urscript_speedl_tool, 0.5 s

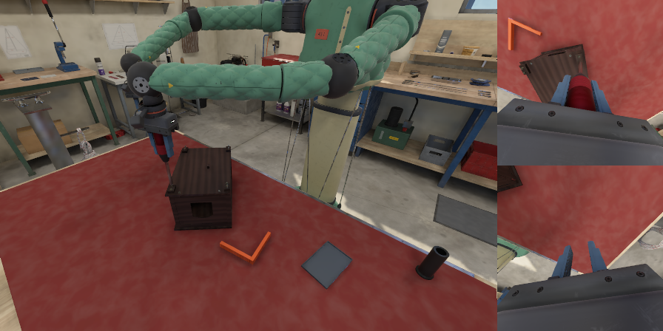R -491 392 1028, 0 100 0, -100 0 -8, 30. L -255 351 592, 1 100 1, -94 0 35, 36. Base. Camera 1434, 1 56 83, 100 -1 0

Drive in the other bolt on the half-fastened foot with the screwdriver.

speedl(in_tool([0.001, 0.001, 0.001, 0.00, 0.00, 0.00]), a=5) # right
rq_move(185) # right
speedl(in_tool([-0.002, -0.003, 0.001, 0.00, 0.00, 0.00]), a=5) # left
rq_move(255) # left
set_base([0.000, 0.000, 0.000])
